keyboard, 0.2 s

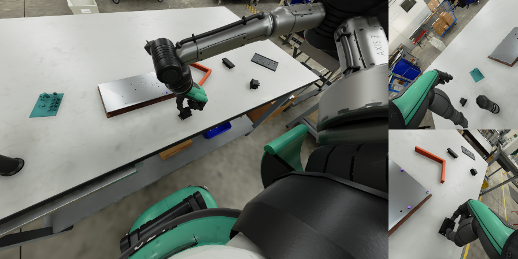R 20 365 296, -11 99 -7, 81 13 57, 10, tips 16 28 123, 16 64 123, 6 43 72, -10 40 64, -21 40 58. L -483 119 103, 0 100 0, 25 0 -97, 96, tips 15 12 123, 21 -106 124, 4 -106 125, -13 -107 122, -28 -104 102. Base. Head -30 47. Camera 405, 11 86 50, 99 -13 0

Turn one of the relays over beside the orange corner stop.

R> f8 z14 thumb 0 2 1 index 0 -1 0
